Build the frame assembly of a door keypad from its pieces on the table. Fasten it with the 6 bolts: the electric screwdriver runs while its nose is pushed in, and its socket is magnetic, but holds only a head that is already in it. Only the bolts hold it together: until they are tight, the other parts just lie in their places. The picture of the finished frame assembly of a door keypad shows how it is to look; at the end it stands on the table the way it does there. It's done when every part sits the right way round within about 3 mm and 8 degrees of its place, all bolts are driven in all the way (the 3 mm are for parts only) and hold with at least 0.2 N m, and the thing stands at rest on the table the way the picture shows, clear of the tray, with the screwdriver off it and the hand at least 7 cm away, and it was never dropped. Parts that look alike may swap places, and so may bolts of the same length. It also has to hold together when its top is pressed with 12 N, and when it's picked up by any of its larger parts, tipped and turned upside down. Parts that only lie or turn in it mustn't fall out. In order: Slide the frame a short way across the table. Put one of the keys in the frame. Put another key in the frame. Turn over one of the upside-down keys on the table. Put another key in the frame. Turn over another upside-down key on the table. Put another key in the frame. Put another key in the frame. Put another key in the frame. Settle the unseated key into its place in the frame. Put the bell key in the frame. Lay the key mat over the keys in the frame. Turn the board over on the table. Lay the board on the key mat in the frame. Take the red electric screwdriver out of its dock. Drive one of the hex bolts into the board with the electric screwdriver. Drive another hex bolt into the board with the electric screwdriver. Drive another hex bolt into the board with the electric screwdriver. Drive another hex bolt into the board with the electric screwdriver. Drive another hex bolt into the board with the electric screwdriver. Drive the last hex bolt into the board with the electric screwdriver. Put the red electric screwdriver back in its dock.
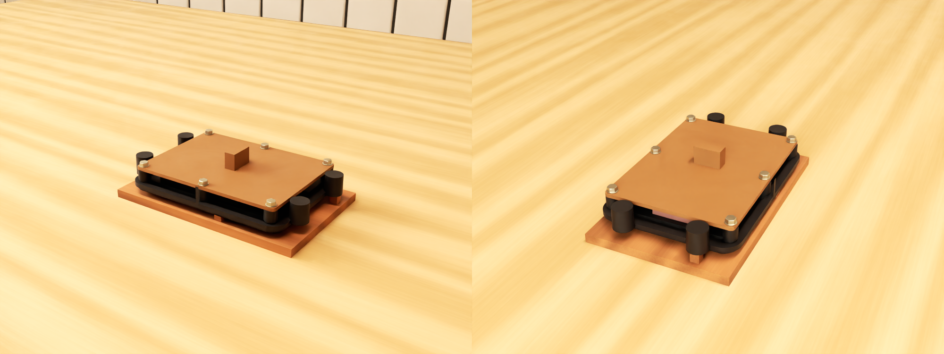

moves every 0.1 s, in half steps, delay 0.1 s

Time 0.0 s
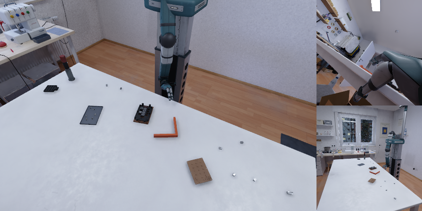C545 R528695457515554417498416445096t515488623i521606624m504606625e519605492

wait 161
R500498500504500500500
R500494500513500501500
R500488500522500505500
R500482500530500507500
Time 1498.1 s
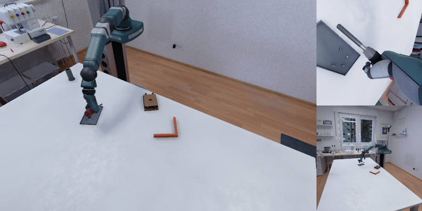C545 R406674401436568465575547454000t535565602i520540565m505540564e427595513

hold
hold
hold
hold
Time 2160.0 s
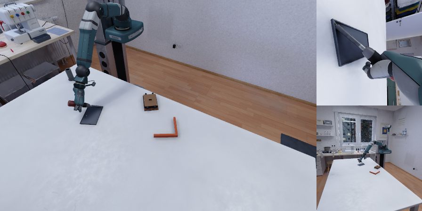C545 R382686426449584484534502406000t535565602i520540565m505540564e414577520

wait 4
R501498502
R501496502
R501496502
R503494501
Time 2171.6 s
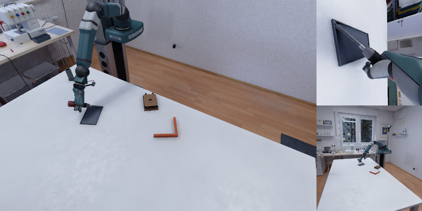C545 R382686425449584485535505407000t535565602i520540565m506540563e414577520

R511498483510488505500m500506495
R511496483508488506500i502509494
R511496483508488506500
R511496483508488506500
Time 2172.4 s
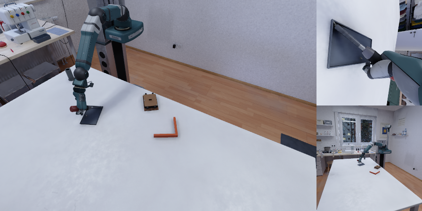C545 R386685418443581487550521416000t535565602i520539564m505540564e416583517

R512498487506488506500
R504500494
R494500508497504497500
R487500517494512494500
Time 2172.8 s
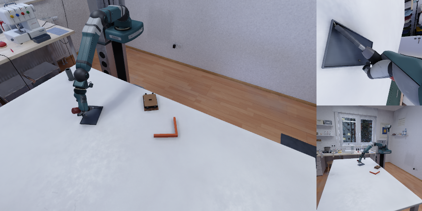C545 R388685415441580486555526421000t535565602i520539564m505540564e418586516

R487500517491514493500
R488502519491514493500
R489502518493512492500
R490502520494512494500
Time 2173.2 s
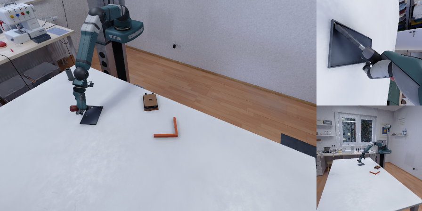C545 R385686419444582487548519414000t535565602i520540564m505540563e416583517

R490500520492512494500
R493500515492510494500
R496500508
hold
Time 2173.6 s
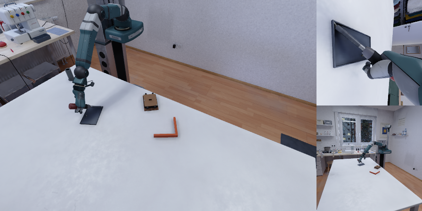C545 R384686422446583487542513410000t535565602i520540565m505540563e415580518

R501498502
R501496502
R501494502
R501494502
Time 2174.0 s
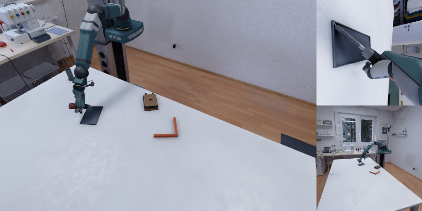C545 R384686422446583487542513410000t535565602i520540565m505540563e415580519

hold
R500494500
R500494500
R499494498
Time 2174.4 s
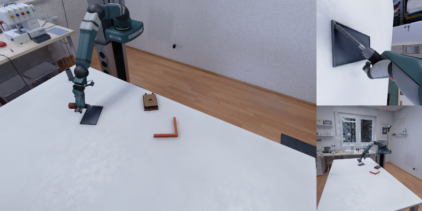C545 R384685422446583487542513410000t535565602i520540565m506540563e415579519

R497494497
R495494498
R497492497
R499494498
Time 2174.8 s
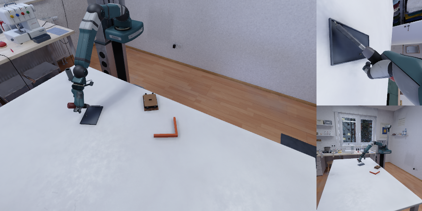C545 R382684421446583487542513410000t535565602i520540565m506540563e415579519

hold
hold
Rm500506496
hold
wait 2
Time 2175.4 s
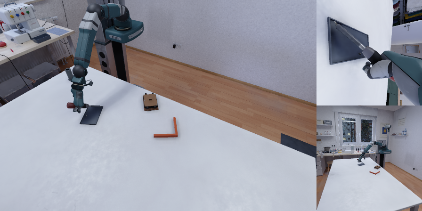C545 R382684421446583487542513410000t535565602i520540565m506540564e415579519

hold
hold
hold
hold
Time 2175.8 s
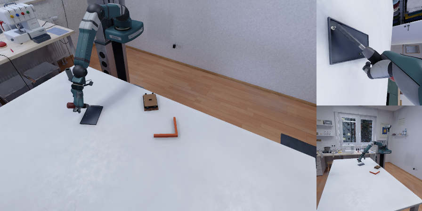C545 R382684421446583487542513410000t535565602i520540565m505540564e415579519

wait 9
Rm499505495
hold
hold
hold
hold
Rm501505495
hold
hold
hold
hold
Rm500506496
hold
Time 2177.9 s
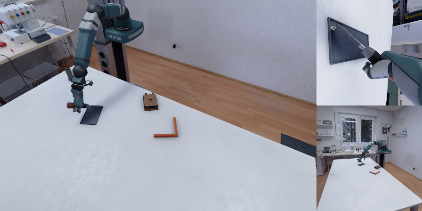C545 R382684421446583487542513410000t535565602i520540565m506540563e415579519

hold
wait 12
Ri501510495
hold
hold
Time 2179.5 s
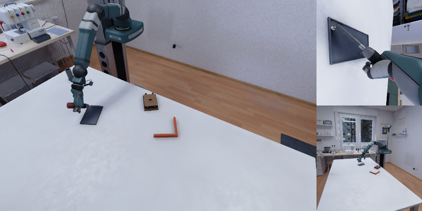C545 R382684421446583487542513410000t535565602i520540565m505540564e415579519

hold
Ri502509494
Rm500505495
hold
hold
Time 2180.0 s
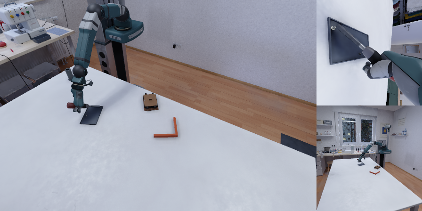C545 R382684421446583487542513410000t535565602i521540565m505540564e415579519

Ri501509494
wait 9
Ri500509493
hold
hold
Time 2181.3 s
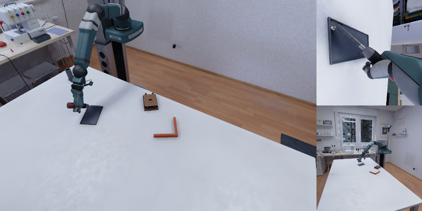C545 R382684421446583487542513410000t535565602i520540565m505540564e415579519

hold
hold
Ri502509494
hold
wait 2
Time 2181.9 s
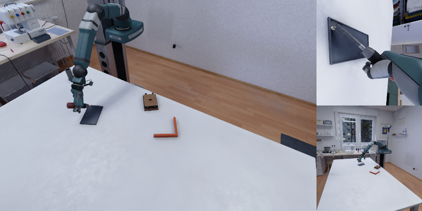C545 R382684421446583487542513410000t535565602i520540564m505540564e415579519

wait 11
R502496499
R500492494
R500488489
R501480491498500501500
R502472495494498502500
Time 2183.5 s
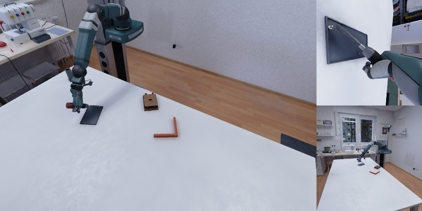C545 R382683420446583487542513410000t535565602i520540564m505540563e414579519

R508472499490494508500
R515472501485488512500
R520472502481486517500
R520468504479486518500
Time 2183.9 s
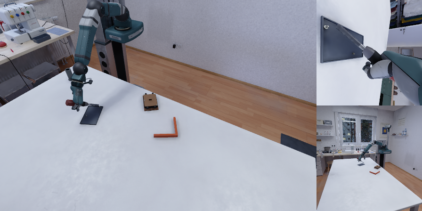C545 R383677419442578478545509411000t535565602i520540564m505540563e416574520

R522468507477486519500
R522468509477486521500
R523470511477488521500
R524470513477488521500
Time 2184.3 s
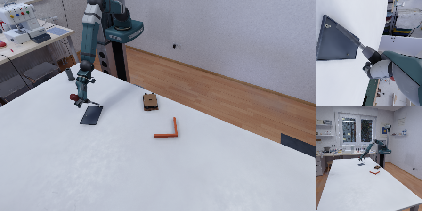C545 R387670420434564460554502416000t535565602i520540564m505540563e418568522

R523470517477488521500m501506496
R524472519478490522500
R524474521476490523500i501510495
R525478523476492521500
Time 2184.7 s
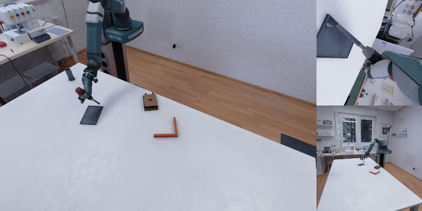C545 R392662423429544444561497421000t535565602i520540565m506540563e421564523

R526480525477492521500
R524480526478494522500i501509494
R522482526477494521500
R521488524479496518500m500505495
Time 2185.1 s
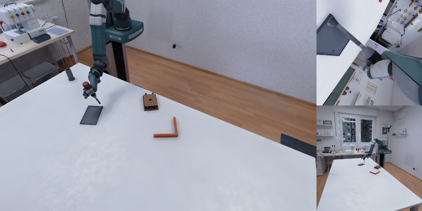C545 R398657428428521434566494425000t535565602i520540565m506540564e423565523

R515494520484498514500
R509498514489498510500
R505500507
hold
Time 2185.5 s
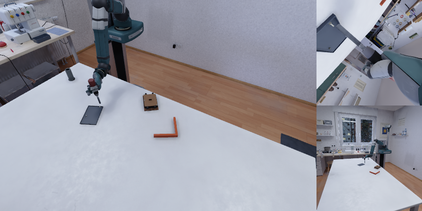C545 R401654432428504431569492428000t535565602i520540565m506540564e424568521

R500500500500500500500m499505495
hold
hold
hold
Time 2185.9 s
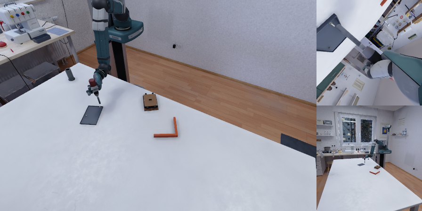C545 R401655432428503431569492428000t535565602i520540565m505540564e424569521

hold
hold
hold
Rm501506495
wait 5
Ri502509494
hold
hold
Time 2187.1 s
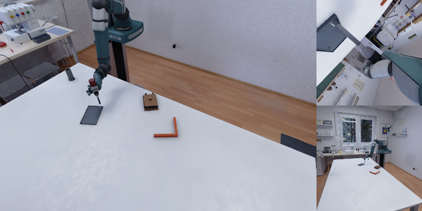C545 R401655432428503431569492428000t535565602i521540565m506540563e424569521

hold
Rm500506496
Ri501509494
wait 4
Rm499506496
Ri500509494
hold
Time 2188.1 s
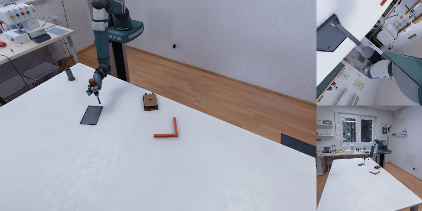C545 R401655432428503431569492428000t535565602i521540565m505540564e424569521

hold
hold
Rm501505495
Ri502509494
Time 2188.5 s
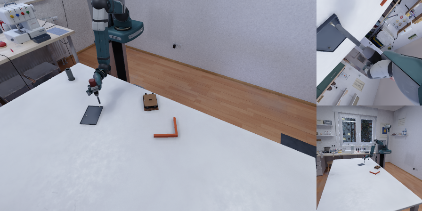C545 R401655432428503431569492428000t535565602i520540565m505540564e424569521

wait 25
Ri501509494
hold
hold
hold
hold
hold
Rm499506496
hold
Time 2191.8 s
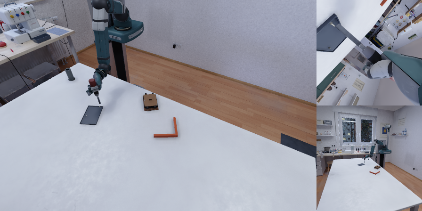C545 R401655432428503431569492428000t535565602i520540564m506540563e424569521

hold
Rm500506496
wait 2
Rm501506496
hold
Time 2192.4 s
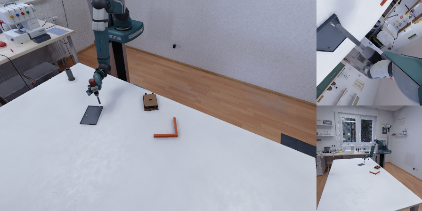C545 R401655432428503431569492428000t535565602i520540565m505540564e424569521

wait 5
Rm500505495
hold
R501504502501500502500
R499510503
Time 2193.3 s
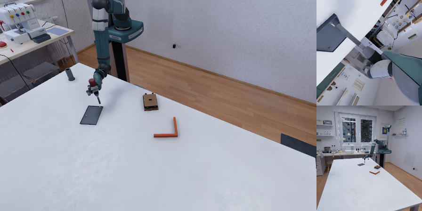C545 R401655432428503431569492428000t535565602i520540565m505540564e424569521

R498512501501500502500
R499510498
R500504494
R500502489
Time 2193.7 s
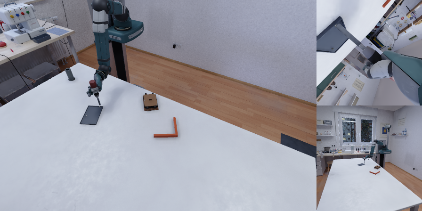C545 R401657432428502431569494428000t535565602i520540564m505540563e424571520

R499500485
R501498485
R500492489m500506496
R502484495
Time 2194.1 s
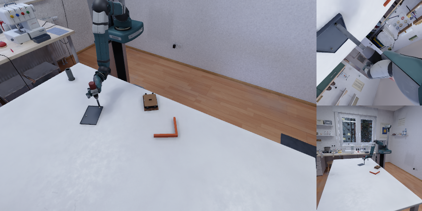C545 R401657429428502431569494428000t535565602i520540564m505540563e424572519

R512482498499498498500
R524488502499496498500
R520494502
R509496501502498499500
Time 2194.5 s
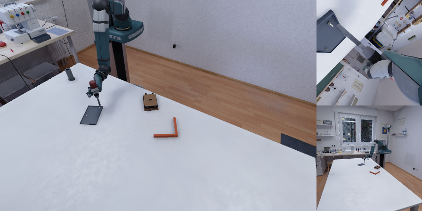C545 R404655428429502430570493429000t535565602i520540565m505540564e425570520

hold
hold
hold
hold
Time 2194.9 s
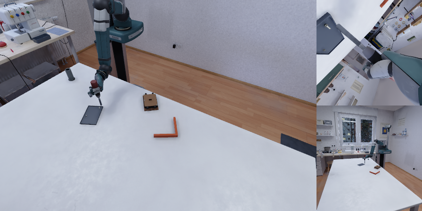C545 R405654428430502429571494430000t535565602i520540565m505540564e426570520

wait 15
Ri502509495
hold
Rm501505495
Ri501509494
hold
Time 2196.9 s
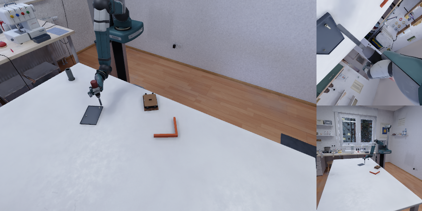C545 R405654428430502429571494430000t535565602i521540565m506540564e426570520

hold
Rm500506495
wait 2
Rm499506496
Ri500509494
hold
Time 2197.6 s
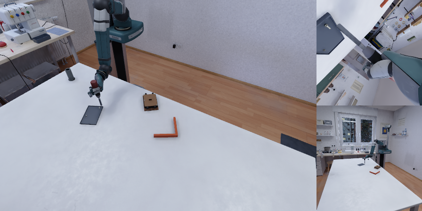C545 R405654428430502429571494430000t535565602i521540565m506540563e426570520

hold
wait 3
Ri502509494
hold
Rm501506495
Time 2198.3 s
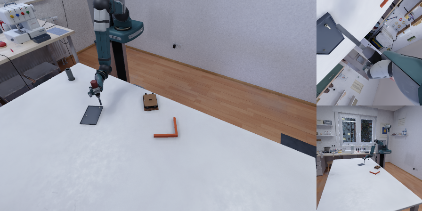C545 R405654428430502429571494430000t535565602i520540565m505540564e426570520

hold
hold
hold
hold
